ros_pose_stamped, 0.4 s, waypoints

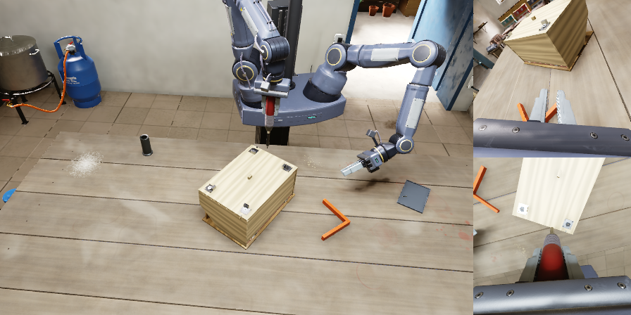R 352 -180 352, -1 1 -100, -42 -91 -1, 31. L 479 92 133, 7 -90 -44, -79 21 -57, 14. Base. Camera 1309 -475 1033, -73 14 -67, 18 98 1
right_pose: {position: {x: 0.3519, y: -0.1800, z: 0.3519}, orientation: {x: -0.976, y: 0.217, z: 0.005, w: 0.006}}
right_gripper: {position: 0.0313}
left_pose: {position: {x: 0.4787, y: 0.0920, z: 0.1330}, orientation: {x: 0.392, y: -0.751, z: 0.489, w: 0.207}}
left_gripper: {position: 0.0142}
base: {forward: 0.0000, left: 0.0000, turn_left: 0.000}

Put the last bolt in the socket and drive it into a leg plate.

right_pose: {position: {x: 0.3302, y: -0.2082, z: 0.3378}, orientation: {x: -0.976, y: 0.217, z: 0.005, w: 0.002}}
right_gripper: {position: 0.0216}
left_pose: {position: {x: 0.4890, y: 0.1367, z: 0.1189}, orientation: {x: 0.208, y: -0.873, z: 0.436, w: 0.068}}
left_gripper: {position: 0.0172}
